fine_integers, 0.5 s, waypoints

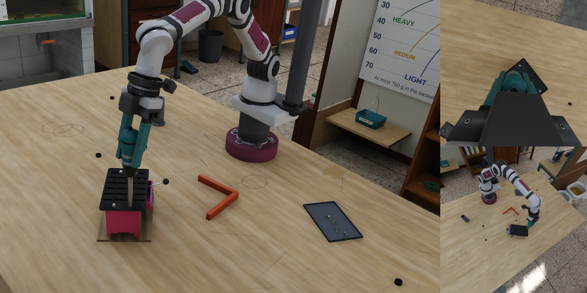R 549 128 225, 26 3 -96, 13 -99 1, 36. Camera 973 785 699, -63 -60 -49, -72 68 9
54942,12797,22524,-30987,-1986,-4195,3631

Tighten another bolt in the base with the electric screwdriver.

54833,12872,23010,-30929,-1979,-4087,41
